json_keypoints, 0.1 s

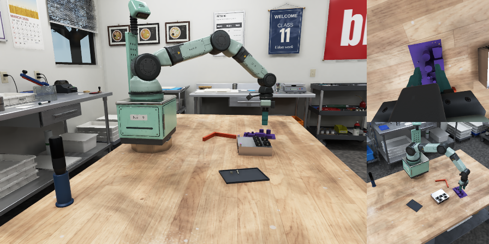R 548 261 80, 1 0 -100, -10 -100 0, 35. Camera 391 -1065 372, -21 95 -22, 98 21 -2
{"arm": {"points": [547.5, 261.2, 200.1, 551.0, 288.8, 80.2, 545.5, 234.1, 80.0]}}

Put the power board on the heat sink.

{"arm": {"points": [541.1, 263.0, 189.8, 544.5, 290.6, 69.8, 539.0, 235.9, 69.7]}}
